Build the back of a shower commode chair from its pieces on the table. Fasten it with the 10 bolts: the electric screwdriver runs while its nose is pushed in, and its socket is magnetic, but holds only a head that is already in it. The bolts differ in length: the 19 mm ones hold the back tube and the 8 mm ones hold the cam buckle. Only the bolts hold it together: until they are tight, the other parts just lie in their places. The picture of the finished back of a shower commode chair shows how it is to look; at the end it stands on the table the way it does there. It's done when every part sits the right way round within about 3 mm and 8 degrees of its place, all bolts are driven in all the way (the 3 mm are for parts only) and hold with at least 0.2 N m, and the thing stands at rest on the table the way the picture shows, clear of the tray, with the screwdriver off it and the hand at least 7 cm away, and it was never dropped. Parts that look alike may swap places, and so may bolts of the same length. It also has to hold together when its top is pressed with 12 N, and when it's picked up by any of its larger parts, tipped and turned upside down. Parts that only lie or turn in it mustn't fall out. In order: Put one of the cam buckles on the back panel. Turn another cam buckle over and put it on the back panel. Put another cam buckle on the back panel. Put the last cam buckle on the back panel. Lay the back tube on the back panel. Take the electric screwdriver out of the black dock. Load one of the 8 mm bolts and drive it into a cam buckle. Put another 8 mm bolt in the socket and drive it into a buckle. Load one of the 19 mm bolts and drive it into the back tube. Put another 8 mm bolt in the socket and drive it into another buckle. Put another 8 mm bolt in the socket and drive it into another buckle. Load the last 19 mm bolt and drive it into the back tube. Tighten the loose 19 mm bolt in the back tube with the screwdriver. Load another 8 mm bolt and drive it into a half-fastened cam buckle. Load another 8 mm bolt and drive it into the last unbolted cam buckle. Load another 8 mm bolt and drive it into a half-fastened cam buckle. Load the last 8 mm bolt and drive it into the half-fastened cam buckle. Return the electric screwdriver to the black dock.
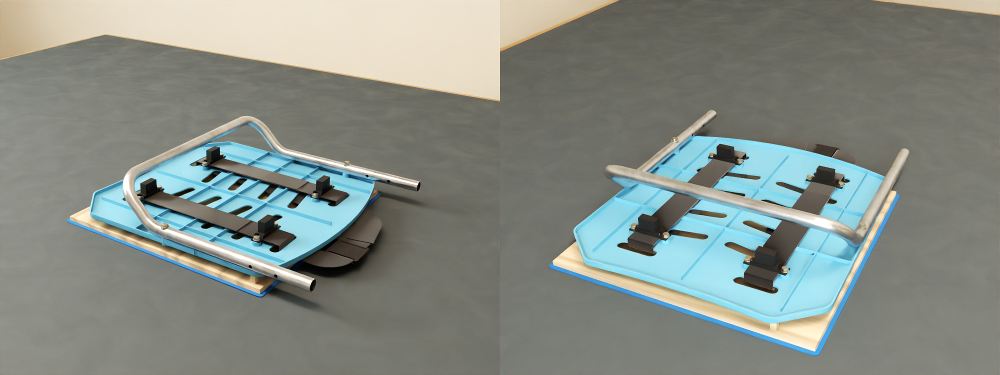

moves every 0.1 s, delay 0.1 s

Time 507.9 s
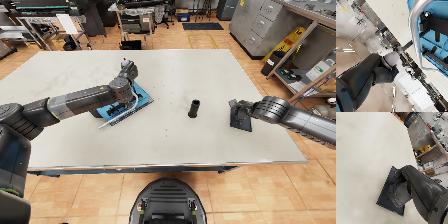C554 R585620329500600497535502594000t518536606i519558608m507543574r490541566l479539559e632562250 L442583378431509572428486432000t536438604i520465572m505466571r491471567l479472566e392567288

R510495490500520500500 L499471498
R511498489500522500500 L499469498
R512500490500523500500 L499468500
R511500491500521500500 L499470500e499484503
R509500492500518500500e498500506 L499475499
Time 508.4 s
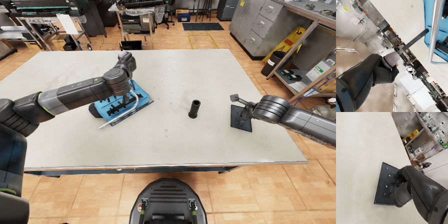C554 R590619326499600498561502579000t518536606i519558608m507543574r490541566l479539559e632563251 L442572378431509572428486432000t536438604i520465572m505466571r491471567l479472566e391563289

R507500493500513500500 L499480499
R504499496500508499500 Li502490483
hold
hold
hold
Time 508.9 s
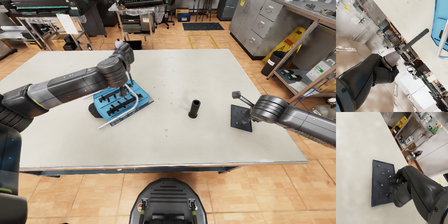C554 R593619324499600498575502566000t518536606i519558608m507543574r490541566l479539559e631563252 L442564378431509572428486432000t536438604i520465572m505466571r491471567l479472566e391559290

hold
L500498498
Lm500489484
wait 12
Lr498486487
hold
hold
hold
hold
hold
Ll498488481
Li501490483
Lr499486487
Ll499488481
hold
hold
Li502490483
hold
hold
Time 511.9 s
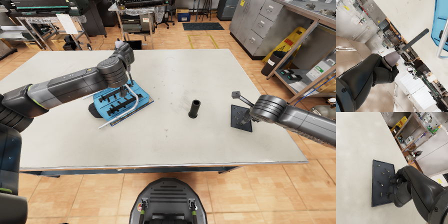C554 R593619324499600498575502566000t518536606i519558608m507543574r490541566l479539559e631563252 L442564378431509572428486432000t536438604i520465572m505466571r491471567l479472566e391559290

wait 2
Lr498487485
hold
R498499500
R493501505t500503499i500497499m500500499r500500499
R488502511t501506497i501495497m500500497r500500497l500500498
R484503515t501509495i502491495l500500497 Ll499487481
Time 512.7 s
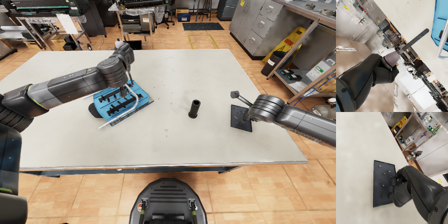C554 R591620325499600498575502566000t518537606i519557607m507543573r490541565l479539559e631563253 L442564378431509572428486432000t536438604i520465572m505466571r491470568l479472566e391559290

R483502515t501511494i502490495m500500497r500500497l501500497 Lr499487484
R483502515t502515491i503487492m500500497r500500497l501501497
R486502513t502517489i502485491m500500497r500500497
R491503508t503518488i503484490m500500497r500500497l500500498
R496504503m500500497r500500497l500500498
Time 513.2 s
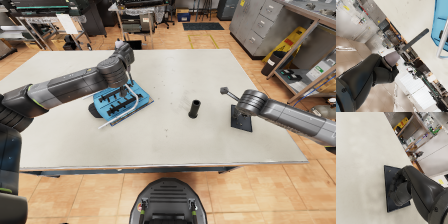C554 R584621332499600498575502566000t518542605i520552606m507543568r490541561l480540555e626568263 L442564377431509572428486432000t536438604i520465572m505466571r491471567l479472566e391559290

R500505499t503519487i503483489m500500497l500500498
R500504499i504483488m500500497r500501498l500501498
Rt503520486m500501498
R500500498i504482487m500501498r499501498l500501499
R503500495m500501499r499501499l500501499 Lr498486486
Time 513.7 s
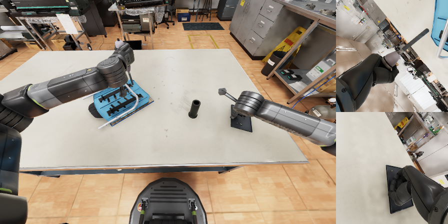C554 R584624333499600498575502566000t518542606i519552607m507544564r490542557l479540552e625569263 L442564377431509572428486432000t536438604i520465572m505466571r491471567l479472566e391559289

R506501492r499501499
R508501490r500501499l500501500
R507499491
R503494495t502513491i502489492m500500502r500499502l500499501
R500491499t500501497i500500498m500499505r500499504l501498505
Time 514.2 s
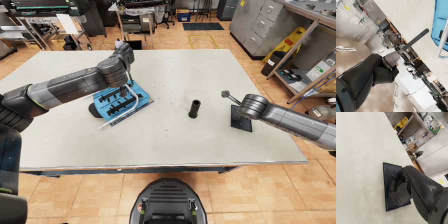C554 R587624330499600498575502566000t518542606i519552607m507545563r490542556l478542551e627568260 L442564377431509572428486432000t536438604i520465572m505466571r491471567l479472566e391559290

R498492501t500494501i499506501m499499510r500499506
Rm499499509r500499504l500499506
Rt500495501m500499504r500500502 Lm499489485
Rm500500502r500500502l500499502
Rt500499500r500500502l500500502
Rm500501501r500500502
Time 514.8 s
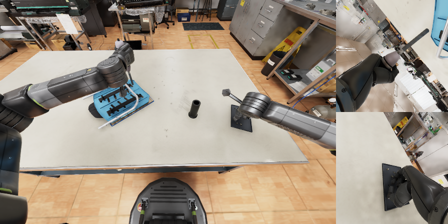C554 R586622330499600498575502566000t517536606i519558608m506543574r490541563l478539559e627568260 L442564377431509572428486432000t536438604i520465572m505466571r491471567l479472566e391559290

Rr500500502 Lm500489484r498486487
hold
Rr500499501l501500500
hold
hold
hold
hold
hold
Lm501489484
hold
hold
hold
Ll499488480
hold
hold
hold
hold
Lm500490484
hold
hold
Lr499486487
hold
hold
hold
Lm499490484l499488481
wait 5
Lm500490484
hold
hold
Lr498486486
Ll498488481
hold
hold
Ll499488481
Lm501490484
Li501490483
hold
hold
R503494503
R507487508
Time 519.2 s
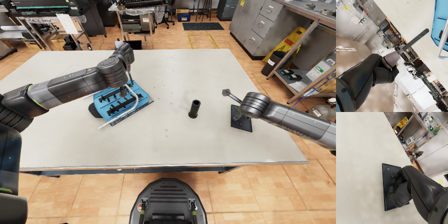C554 R586622330499600498575502566000t517536606i519558608m506544574r490540566l479539560e627568260 L442564377431509572428486432000t535438604i519465572m506466571r491471567l479472566e391559290

R515486519 Lm500490484
R523493529
R522499528 Li502490483l499487481
R513501516
Lr498486487
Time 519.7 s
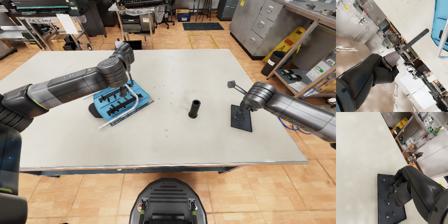C554 R594619339499600497575502566000t518536606i519558608m506544574r490540566l479539560e627566262 L442564377431509572428486432000t535438604i519465572m506466571r491471567l479472566e391559290

hold
hold
hold
hold
hold
hold
